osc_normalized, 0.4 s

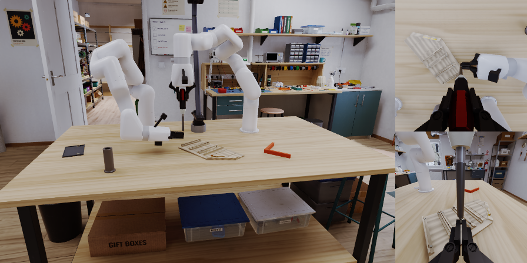R 365 -166 855, 0 99 -11, 100 0 0, 2. L 365 -144 1053, 1 0 -100, 0 -100 0, 28. Camera 1562 -283 1245, -94 17 -30, 17 98 0

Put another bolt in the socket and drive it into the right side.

[0.000, 0.000, 0.000, 0.000, 0.000, 0.000, 1.00, 0.017, 0.004, -0.018, 0.000, 0.000, 0.000, 1.00]
